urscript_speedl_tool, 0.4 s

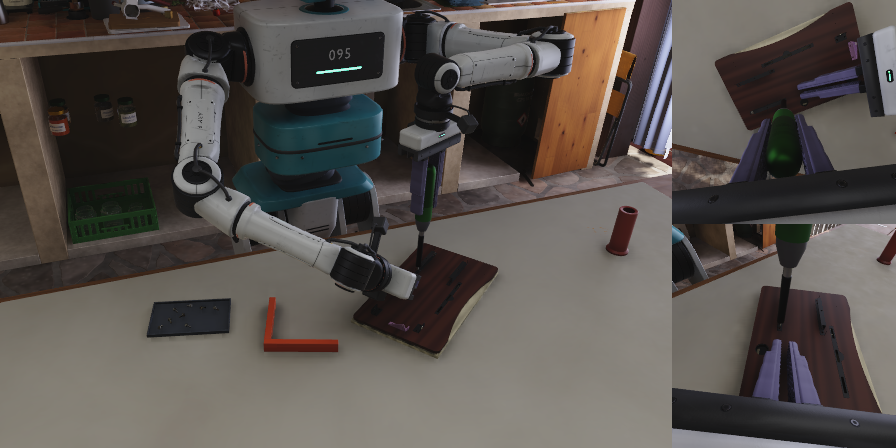R 161 742 1011, 47 57 67, 82 0 -58, 9. L 183 595 1062, 0 100 0, -71 0 -70, 32. Base. Camera 774, 1 52 85, 100 -2 0

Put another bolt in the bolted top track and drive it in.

speedl(in_tool([0.000, 0.000, 0.000, 0.00, 0.00, 0.00]), a=5) # right
rq_move(236) # right
speedl(in_tool([0.000, 0.000, 0.010, 0.00, 0.00, 0.00]), a=5) # left
rq_move(254) # left
set_base([0.000, 0.000, 0.000])
